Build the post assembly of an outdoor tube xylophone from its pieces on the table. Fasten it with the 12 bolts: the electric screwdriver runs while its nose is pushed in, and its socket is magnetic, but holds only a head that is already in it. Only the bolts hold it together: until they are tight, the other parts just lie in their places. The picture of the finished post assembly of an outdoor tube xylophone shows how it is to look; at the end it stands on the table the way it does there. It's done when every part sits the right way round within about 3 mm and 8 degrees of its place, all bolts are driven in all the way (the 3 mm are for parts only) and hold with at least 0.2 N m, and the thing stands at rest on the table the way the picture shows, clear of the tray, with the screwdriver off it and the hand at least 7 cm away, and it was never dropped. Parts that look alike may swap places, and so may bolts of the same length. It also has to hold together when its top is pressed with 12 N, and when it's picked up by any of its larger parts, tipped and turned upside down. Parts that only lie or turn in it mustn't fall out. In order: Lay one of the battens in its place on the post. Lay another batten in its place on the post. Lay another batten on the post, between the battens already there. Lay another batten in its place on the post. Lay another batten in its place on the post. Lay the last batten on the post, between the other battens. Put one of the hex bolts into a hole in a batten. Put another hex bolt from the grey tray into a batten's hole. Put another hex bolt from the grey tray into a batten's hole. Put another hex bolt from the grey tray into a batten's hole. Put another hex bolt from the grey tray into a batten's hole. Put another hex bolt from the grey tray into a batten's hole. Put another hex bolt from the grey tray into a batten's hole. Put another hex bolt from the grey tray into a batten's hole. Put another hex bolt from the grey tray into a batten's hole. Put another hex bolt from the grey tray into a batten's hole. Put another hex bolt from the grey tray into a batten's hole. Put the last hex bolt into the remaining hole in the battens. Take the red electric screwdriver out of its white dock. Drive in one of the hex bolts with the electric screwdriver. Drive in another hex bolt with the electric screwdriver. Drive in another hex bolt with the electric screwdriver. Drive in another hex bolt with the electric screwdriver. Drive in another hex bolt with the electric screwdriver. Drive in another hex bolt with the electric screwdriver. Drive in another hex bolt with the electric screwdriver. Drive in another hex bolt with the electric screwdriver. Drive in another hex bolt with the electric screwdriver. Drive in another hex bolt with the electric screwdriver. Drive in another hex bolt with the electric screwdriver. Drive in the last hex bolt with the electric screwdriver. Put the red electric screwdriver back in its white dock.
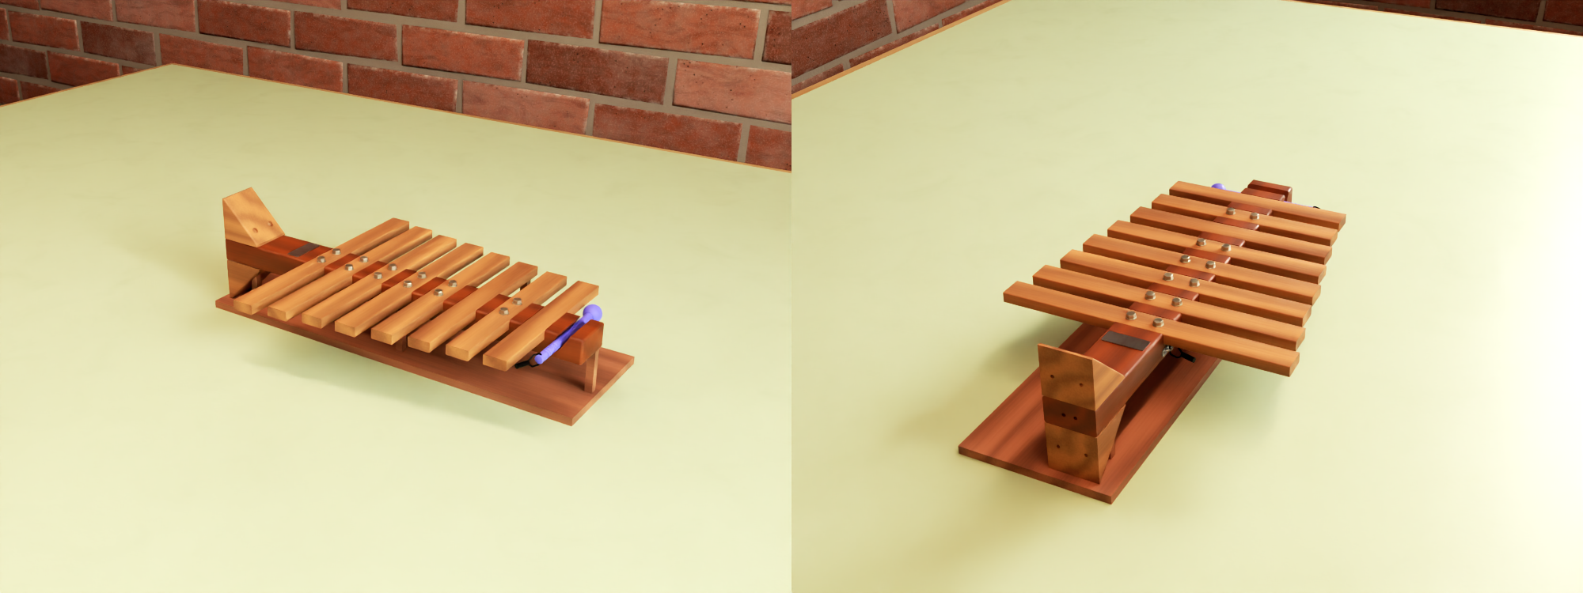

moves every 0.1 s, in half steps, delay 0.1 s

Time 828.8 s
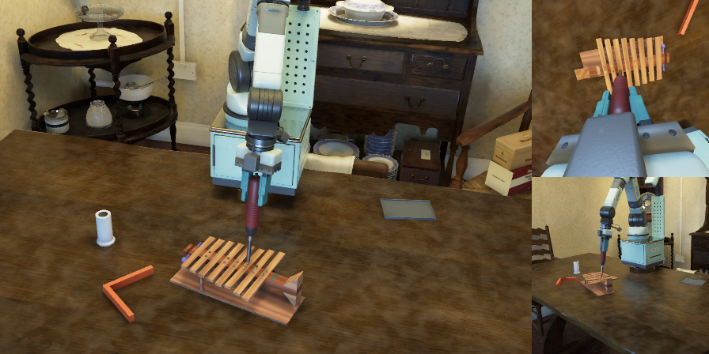C531 R506711572493598483410501543032e513592635

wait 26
R498500501
hold
R498500501
hold
hold
hold
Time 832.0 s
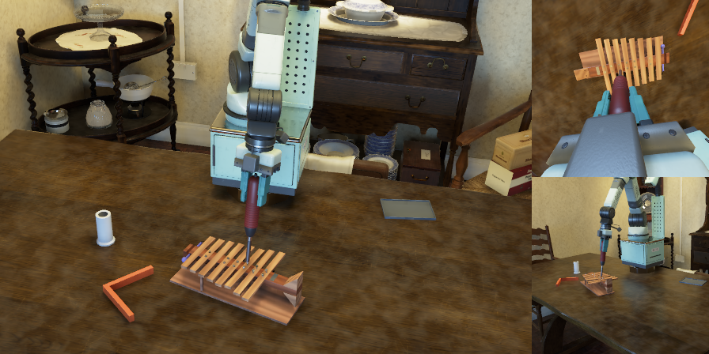C531 R506712572493598483410501543032e513592635

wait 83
R500502500
R500504500
R500506500
R500508500
R498510501
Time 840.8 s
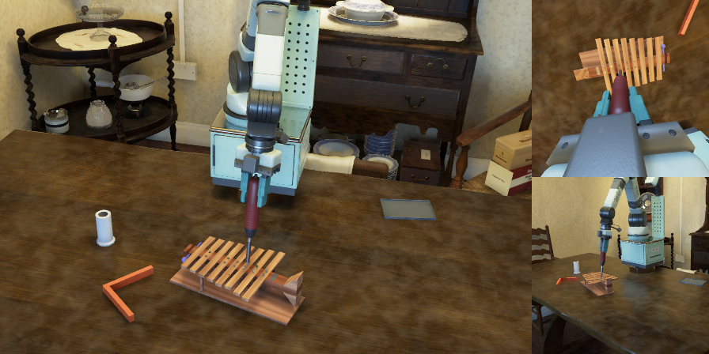C531 R506712572493598483410501543032e513593635

R498510501
hold
hold
hold
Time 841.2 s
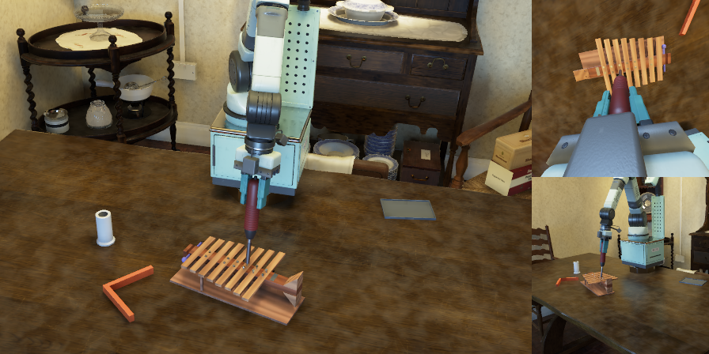C531 R506713572493598483410501544032e513593634

R500506500
hold
hold
R499504504
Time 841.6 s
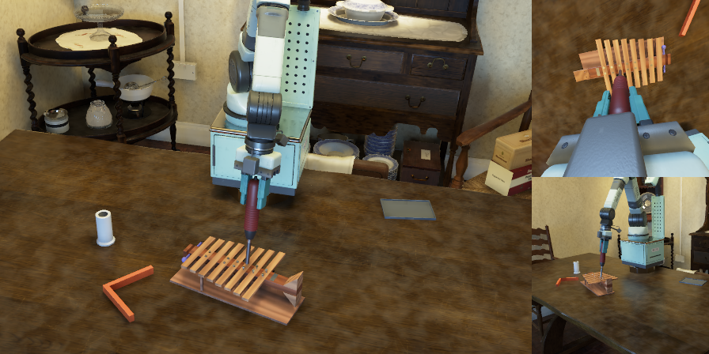C531 R506713571492598482410501543032e513593634

R499500504
R501500504
hold
hold
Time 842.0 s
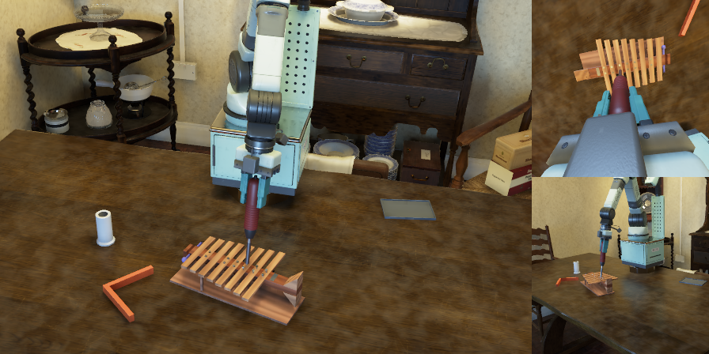C531 R506713571493598482410501543032e513593634

hold
hold
hold
hold
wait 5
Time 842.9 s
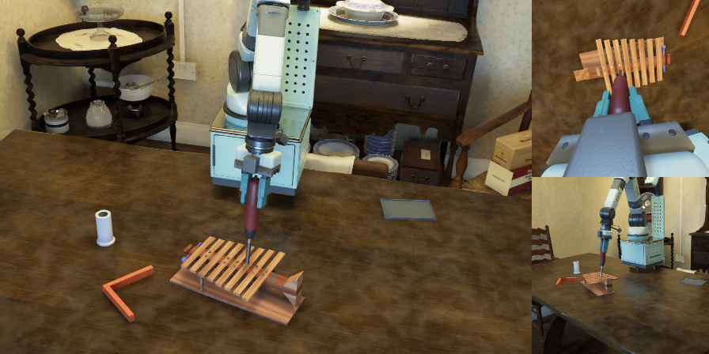C531 R506713571492598482410501543032e513593634

hold
hold
hold
hold
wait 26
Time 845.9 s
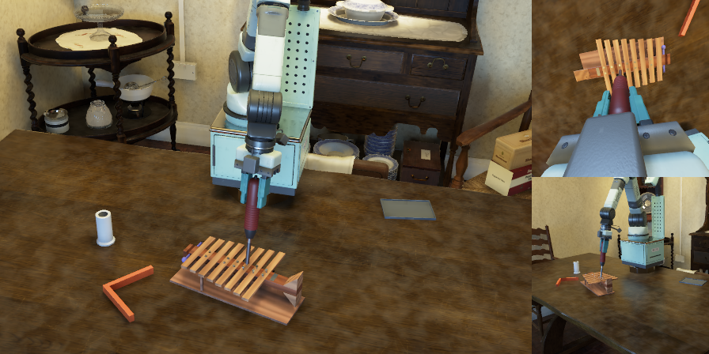C531 R506713571492598482410501543032e513593634

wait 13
R500504500504500499500
R499502496506500498500
R498502494508500497500
R495500493508500497500
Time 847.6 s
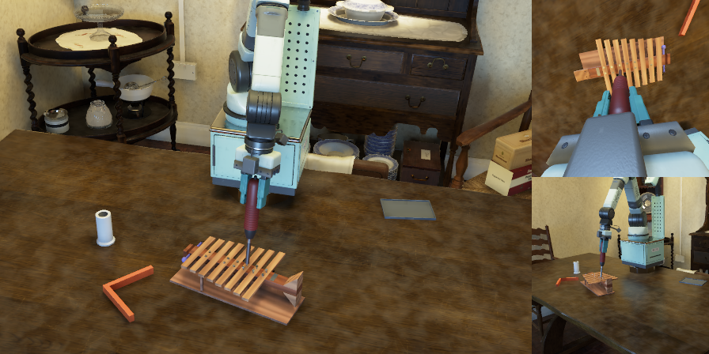C531 R505713571493598484410501544032e513593634

R495500493508500497500
R495500493508500497500
R497500492506500498500
R495498493506500498500
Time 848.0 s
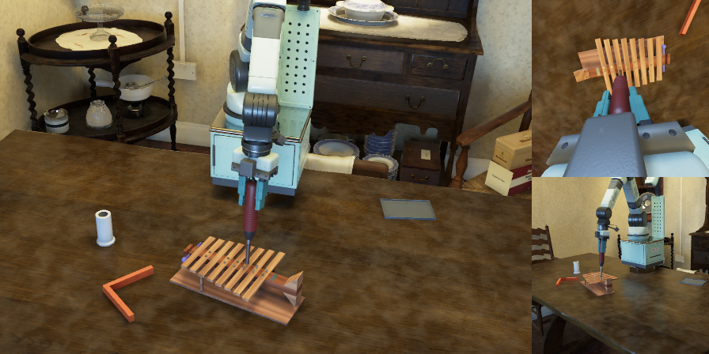C531 R505713569495599488410501543032e511594631

R495500493506500498500
R495500493506500498500
R495500493506500498500
R495500493506500498500
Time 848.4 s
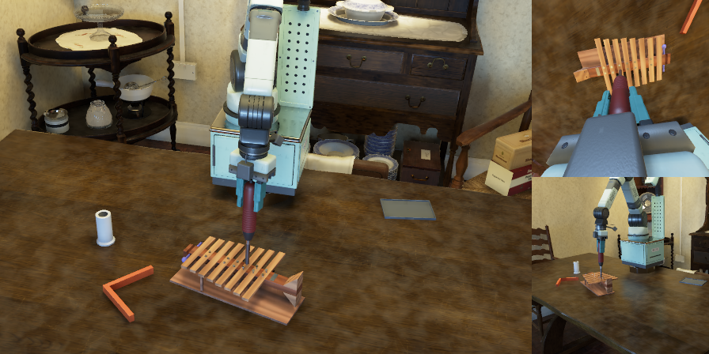C531 R504712567497600492410501544032e510595629

R495500493506500498500
R495500493506500498500
R496500495
R499500496504500499500
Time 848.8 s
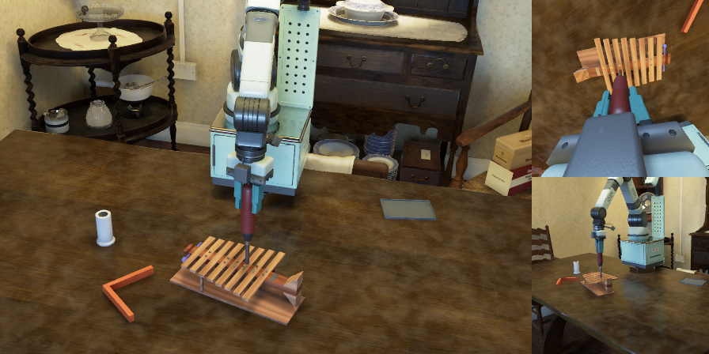C531 R503712566499600496410501544032e508597627

R499500496
hold
hold
hold
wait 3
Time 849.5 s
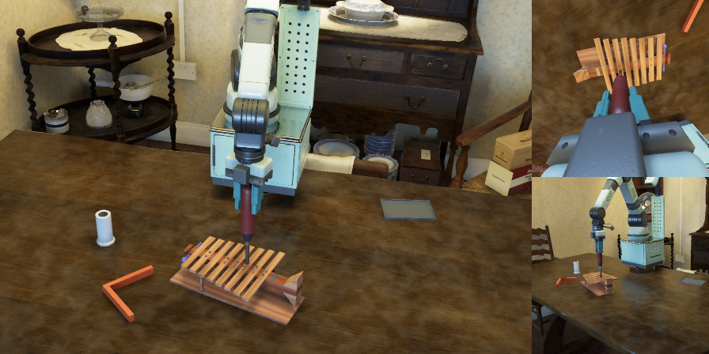C531 R503712565500600497410501544032e508597626

hold
hold
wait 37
R500504500
R500506500
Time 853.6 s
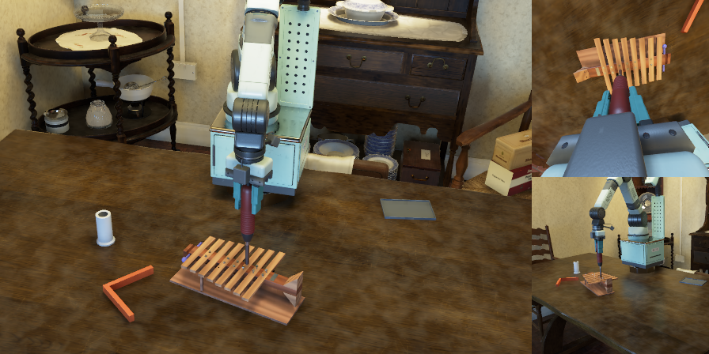C531 R503712565500600497410501544032e508597626

R500506500
R500506500
hold
R499508503
